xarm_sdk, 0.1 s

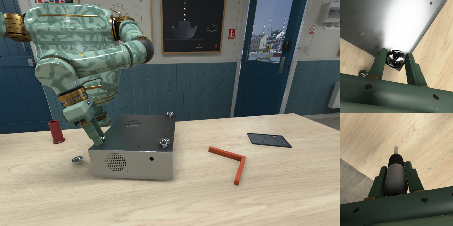R 430 -244 330, 1 0 -100, 54 84 0, 31. L 534 178 132, -4 30 -95, 99 13 0, 35. Base. Camera 979 330 364, -93 13 -35, 15 99 -1
right.set_servo_cartesian([429.6, -244.2, 330.5, 179.9, 0.4, 147.3])
right.set_gripper_position(242)
left.set_servo_cartesian([534.5, 178.1, 132.0, -179.9, -17.5, 97.2])
left.set_gripper_position(271)
base.move(0.0, 0.0, 0.0)

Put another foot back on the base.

right.set_servo_cartesian([429.4, -244.1, 331.4, 179.9, 0.4, 147.3])
right.set_gripper_position(2)
left.set_servo_cartesian([534.8, 179.3, 130.5, -180.0, -17.4, 97.3])
left.set_gripper_position(233)
base.move(0.0, -0.2, 0.0)
